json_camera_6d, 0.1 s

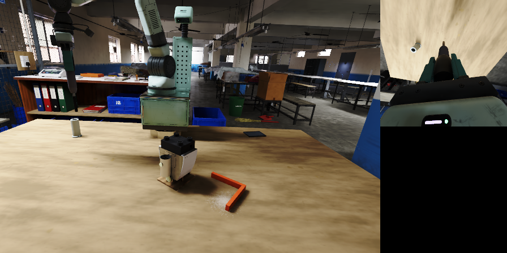R -479 -236 766, -3 95 32, 42 31 -85, 37. Camera 413, 4 -95 -32
{"arm": {"position": [-0.479, -0.236, 0.766], "rotation": [0.905, -0.108, 0.411, 0.424, 0.307, -0.852], "gripper": 0.037}}

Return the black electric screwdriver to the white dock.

{"arm": {"position": [-0.515, -0.245, 0.808], "rotation": [0.932, -0.076, 0.354, 0.359, 0.320, -0.877], "gripper": 0.000}}
